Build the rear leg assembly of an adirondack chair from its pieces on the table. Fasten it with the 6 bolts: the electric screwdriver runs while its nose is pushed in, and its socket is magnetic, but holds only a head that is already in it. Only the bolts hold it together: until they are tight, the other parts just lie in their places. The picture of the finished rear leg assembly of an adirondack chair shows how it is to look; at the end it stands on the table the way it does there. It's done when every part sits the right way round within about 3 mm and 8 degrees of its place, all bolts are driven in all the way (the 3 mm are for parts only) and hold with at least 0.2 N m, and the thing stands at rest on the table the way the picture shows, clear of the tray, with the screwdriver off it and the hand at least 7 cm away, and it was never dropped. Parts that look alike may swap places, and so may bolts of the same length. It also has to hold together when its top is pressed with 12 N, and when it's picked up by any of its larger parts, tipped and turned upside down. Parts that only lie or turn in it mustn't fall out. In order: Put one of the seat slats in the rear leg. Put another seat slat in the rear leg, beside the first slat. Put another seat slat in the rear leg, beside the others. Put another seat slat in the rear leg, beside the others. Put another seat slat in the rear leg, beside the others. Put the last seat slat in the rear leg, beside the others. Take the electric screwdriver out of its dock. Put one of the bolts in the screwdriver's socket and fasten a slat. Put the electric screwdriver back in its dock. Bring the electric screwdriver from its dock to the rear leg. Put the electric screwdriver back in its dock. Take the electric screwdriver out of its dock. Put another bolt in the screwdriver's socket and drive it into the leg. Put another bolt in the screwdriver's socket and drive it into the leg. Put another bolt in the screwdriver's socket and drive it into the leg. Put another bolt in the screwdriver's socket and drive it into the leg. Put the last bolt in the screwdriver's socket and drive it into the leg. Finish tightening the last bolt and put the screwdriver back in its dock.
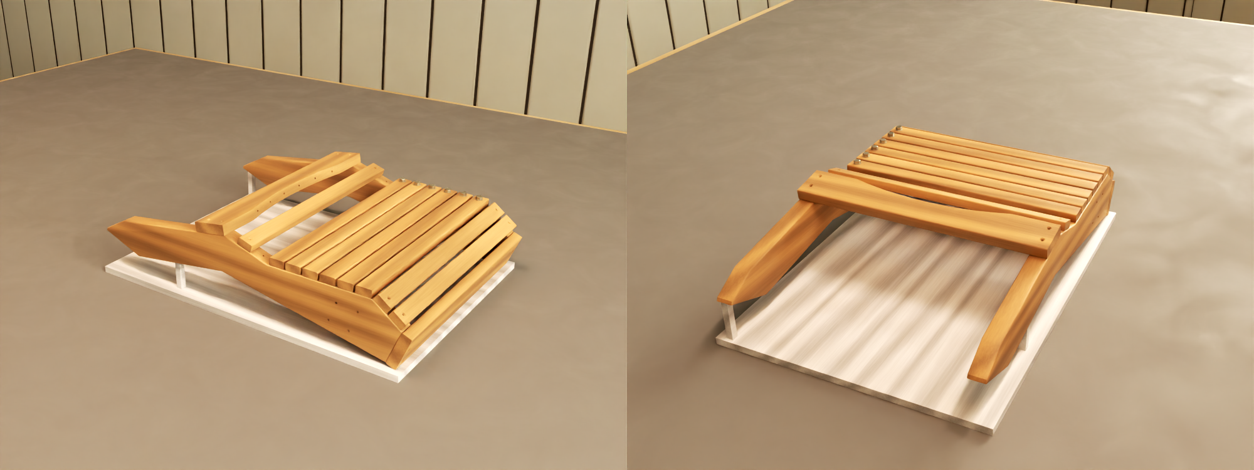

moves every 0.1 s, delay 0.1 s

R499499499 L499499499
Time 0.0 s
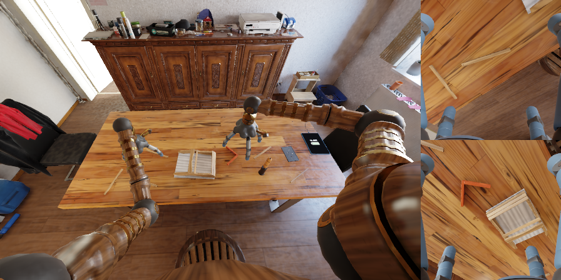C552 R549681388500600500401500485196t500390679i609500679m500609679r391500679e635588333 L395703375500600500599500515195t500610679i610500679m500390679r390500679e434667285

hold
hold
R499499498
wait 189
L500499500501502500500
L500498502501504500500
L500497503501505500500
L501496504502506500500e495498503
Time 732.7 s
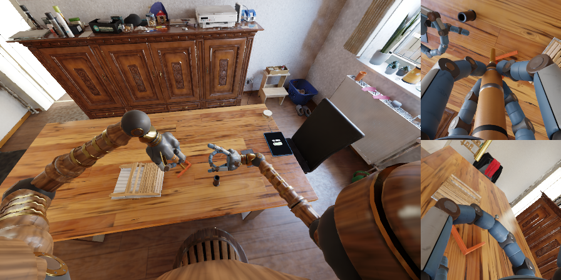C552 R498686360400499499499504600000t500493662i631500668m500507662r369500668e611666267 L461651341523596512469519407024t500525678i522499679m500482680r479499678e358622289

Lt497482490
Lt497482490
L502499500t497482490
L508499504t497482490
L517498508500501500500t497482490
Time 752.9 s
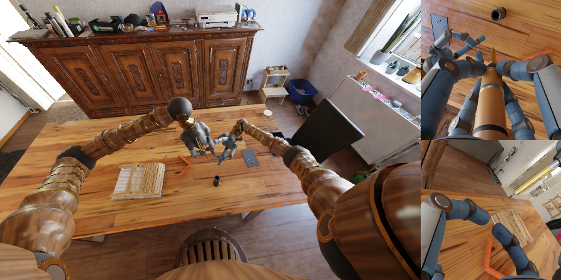C553 R511690368438521424423503563011t500484662i643500660m500515661r356500659e594638333 L492652357523597512464520409023t500525678i522499678m499482680r479499678e383617317

R546518514528501473500i492500506r508500506e552470496 L489503500500501501500t497481489
R546520513529501472500t500502500i492500506m500498499r508500506 L480506502500502502500t497481489i465501475
R547520513530502472500i492500505m500498500r508500505e545468490 L470512505500503502500t497481489
R547519513530502473500t500497504i510500492m500505505r489500491 L461516506500504502500t497481489
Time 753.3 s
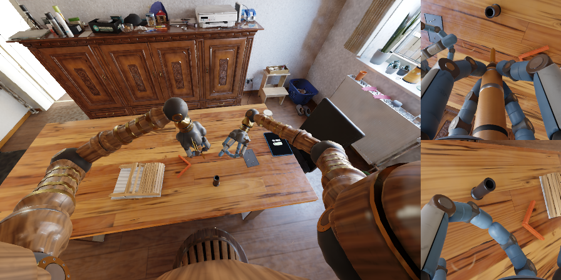C552 R532701376456571445426506567000t500489660i633500667m500509658r366500667e616625330 L485654359522597512461519410023t500525678i522499678m499482680r479499678e379617315

R547520512529502474500i512500491r487500490 L455518507500504503500t497481489
R546522512528503475500t500497502r489500492e527477490 L452520507500504504500t497481489e474499477
R543524512524503479500i506500496r496500497 L452520508499505504500t497481489
R538527511519503484500r499500499 L452519509499505504500t497481489
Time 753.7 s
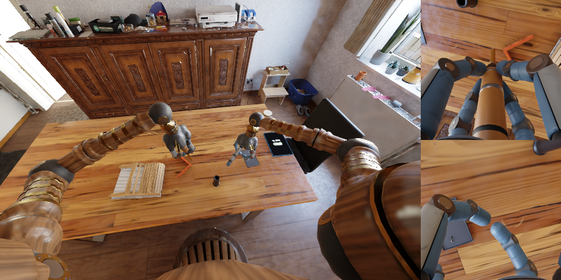C552 R555712384488598484431503572008t500486663i643500660m500514663r355500658e633613324 L466664362518598510455517413023t500525678i522499678m499482680r479499678e368618304

R534531509512502489500 L453518510500504504500t497481489m500527483e480495481
R530532508506502494500 L453517510500504504500t497481489
R527533508503502497500r497500497e496511496 L452519509499505504500t497481489r531499479
R525534508501502499500 L451520508499505503500t497481489
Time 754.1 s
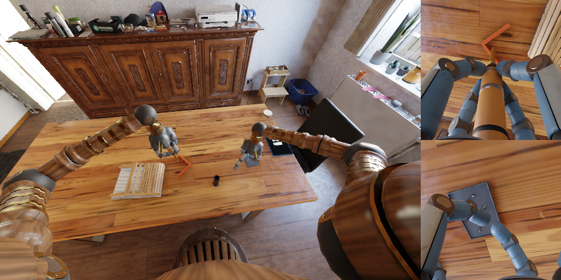C552 R570725389501600500433501575009t500486663i646500658m500514663r357500660e636614320 L445672367514599508447514416023t500525678i522499678m500482680r479499678e359617294

R522531506 L451520507499504504500t497481489m499527483
R519524505501501500500 L452519507500504504500t497481489e488494486
R513516503 L454518507500504504500t497481489
R508510502 L456518506500504503500t497481489
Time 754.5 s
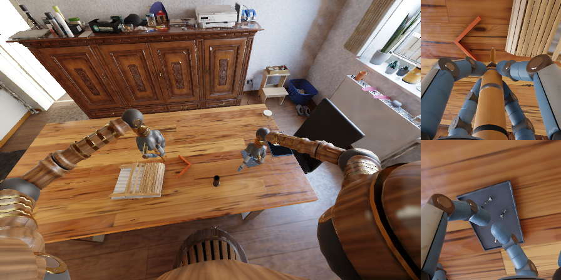C552 R579738392501600500435500576009t500486663i646500658m500514663r356500660e635620318 L423682370509599506441510420023t500525678i522499678m499482680r479499678e353615285

R504505500 L462518506499504503500t497481489r530499480
L466518506499503503500t497481489e497496498
R500499499 L471517505500503503500t497481489
R500499499500501500500 L475515503500503502500t497481489
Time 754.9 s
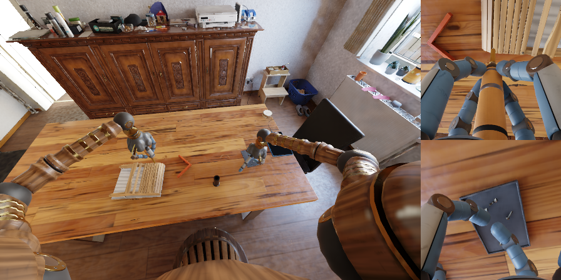C552 R581741393501600500435500576009t500486663i646500658m500514663r356500660e634621317 L406691374506600504436507423023t500525678i522499678m499482680r479499678e350614281

L479513502500502502500t497481489
R500499499 L482511503t497481489
L488507502500501501500t497481489
L493503500t497481489
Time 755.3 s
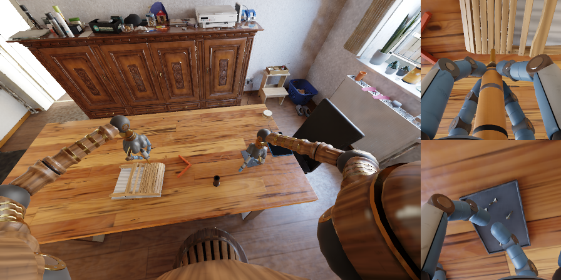C552 R581740393501600500435500576009t500486663i646500658m500514663r356500660e634621317 L397698375504600503434505425023t500525678i522499678m499482680r479499678e349615280

L497500499t497481489
L499499499t497481489
Lt497481489
Lt497481489
Lt497481489
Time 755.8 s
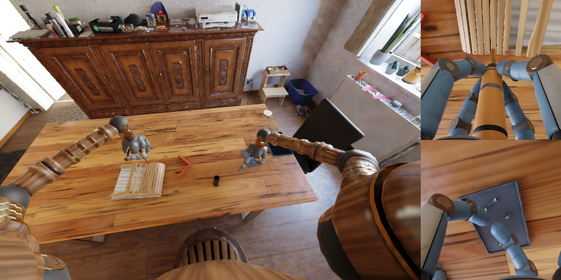C552 R581740393501600500435500576009t500486663i646500658m500514663r356500660e634621317 L396698375504600503433505426023t500525678i522499678m499482680r479499678e349615279

Lt497481489
Lt497481489
Lt497481489
Lt497481489
Lt497481489
Lt497481489
Lt497481489
Lt497481489
Lt497481489
Lt497481489
Lt497481489
Lt497481489i465502475
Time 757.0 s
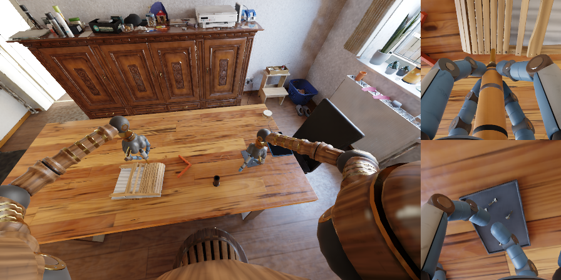C552 R581741393501600500435500576009t500486663i646500658m500514663r356500660e634621317 L396698375503600503433505426023t500525678i522499678m499482680r479499678e349615279

Lt497481489
Lt497481489
Lt497481489
Lt497481489
Lt497481489
Lt497481489
Lt497481489
Lt497481489
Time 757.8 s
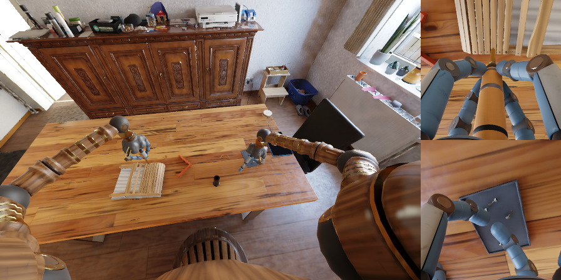C552 R581741393501600500435500576009t500486663i646500658m500514663r356500660e634621317 L396698375503600503433505426023t500525678i522499678m499482680r479499678e349615279

Lt497481489
Lt497481489
Lt497481489
Lt497481489
Lt497481489
Lt497481489
Lt497481489
Lt497481489
Lt497481489
Lt497481489
Lt497481489
Lt497481489
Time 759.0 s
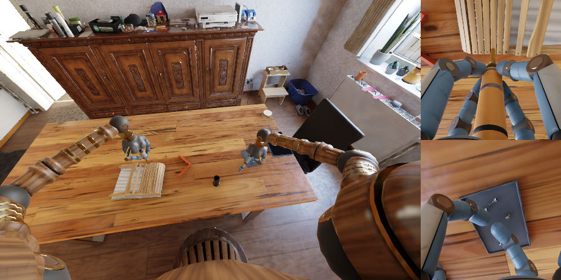C552 R581741393501600500435500576009t500486663i646500658m500514663r356500660e634621317 L396698375503600503433505426023t500525678i522499678m499482680r479499678e349615279

Lt497481489
Lt497481489
Lt497481489
Lt497481489
Lt497481489
Lt497481489
Lt497481489
Lt497481489
Lt497481489
Lt497481489
Lt497481489
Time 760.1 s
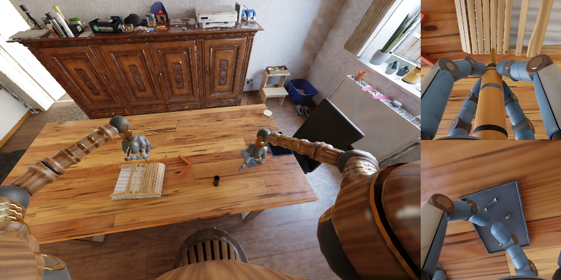C552 R581741393501600500435500576009t500486663i646500658m500514663r356500660e634621317 L396698375503600503433505426023t500525678i522499678m499482680r479499678e349615279

Lt497481489
Lt497481489
Lt497481489
Lt497481489
Lt497481489
Lt497481489
Lt497481489
Lt497481489
Lt497481489
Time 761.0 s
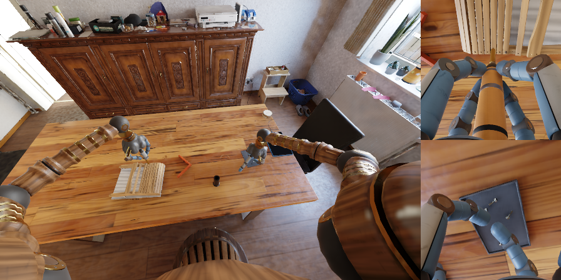C552 R581741393501600500435500576009t500486663i646500658m500514663r356500660e634621317 L396698375503600503433505426023t500525678i522499678m499482680r479499678e349615279

Lt497481489
Lt497481489
Lt497481489
Lt497481489
Lt497481489r531499479
Lt497481489
Lt497481489r531499480
Lt497481489r530499480
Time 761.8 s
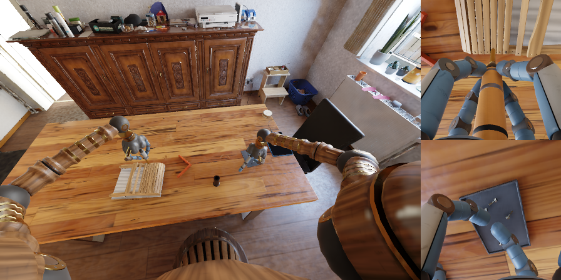C552 R581741393501600500435500576009t500486663i646500658m500514663r356500660e634621317 L396698375503600503433505426023t500525678i522499678m499482680r479499678e349615279

Lt497481489
Lt497481489
Lt497481489r531499479
Lt497481489
Lt497481489
Lt497481489r530499480
L499499500t497481489
L496499502t497481489
L494500504t497481489r531499479
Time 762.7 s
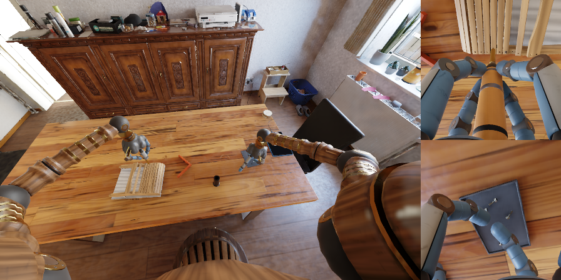C552 R581741393501600500435500576009t500486663i646500658m500514663r356500660e634621317 L396699376503600503433505426023t500525678i522499678m499482680r479499678e349615279

L491500506t497481489
L491500506t497481489e501496507
L494501504t497481489r530499480
L497502501t497481489
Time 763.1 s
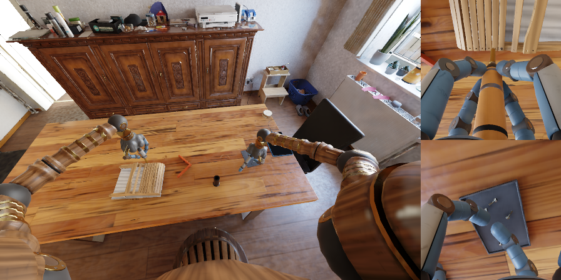C552 R581740393501600500435500576009t500486663i646500658m500514663r356500660e634621317 L392699379504600503433505426023t500525678i522499678m499482680r479499678e350614281

L499502499t497481489
L500502499t497481489
L500501499t497481489r531499479
L501500499t497481489
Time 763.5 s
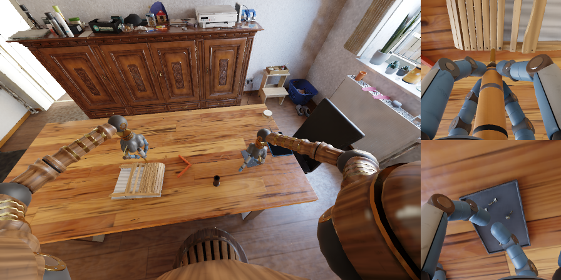C552 R581740393501600500435500576009t500486663i646500658m500514663r356500660e634621317 L392701379504600503433505426023t500525678i522499678m499482680r479499678e350614281

Lt497481489
L500499498t497481489r530499480
Lt497481489
Lt497481489
